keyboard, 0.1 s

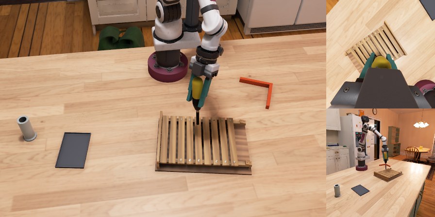R 103 798 769, -18 94 -30, -75 7 66, 34. Camera 995, 0 74 68, 100 0 0

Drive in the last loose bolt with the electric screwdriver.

> d3 w10 e2 j1 x34
